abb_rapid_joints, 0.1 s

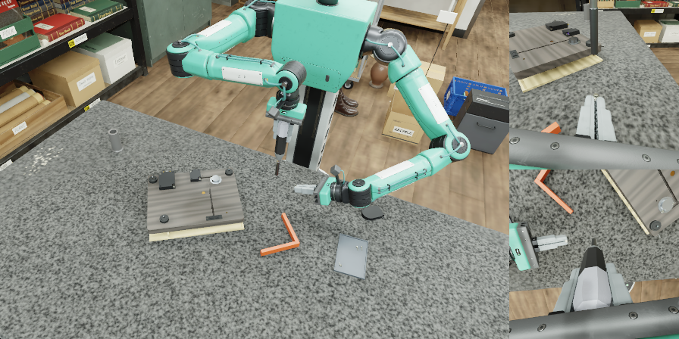R joints 87 15 -81 103 89 -99 83, 499 32 1051, 0 0 -100, 9 -100 0, 32. L joints 32 50 -57 100 124 -47 85, 503 118 853, 0 -94 -35, -98 7 -18, 2. Torso joints 662. Base. Camera 1359 272 1751, -67 -25 -69, -40 91 6
T_ROB_R: MoveAbsJ [87.0,14.8,-80.9,103.0,88.8,-98.8,82.9], vmax, fine, tool0;
T_ROB_R: g_MoveTo 32.3;
T_ROB_L: MoveAbsJ [31.6,49.9,-56.8,100.3,124.0,-47.0,85.2], vmax, fine, tool0;
T_ROB_L: g_MoveTo 1.6;
Set_torso [661.9];
Set_base [0.0,0.0,0.0];

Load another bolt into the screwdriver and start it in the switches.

T_ROB_R: MoveAbsJ [87.8,12.5,-81.3,102.1,89.3,-98.3,84.4], vmax, fine, tool0;
T_ROB_R: g_MoveTo 22.1;
T_ROB_L: MoveAbsJ [28.2,48.0,-55.9,101.3,129.4,-44.9,88.7], vmax, fine, tool0;
T_ROB_L: g_MoveTo 0.0;
Set_torso [662.9];
Set_base [-0.1,0.1,0.0];
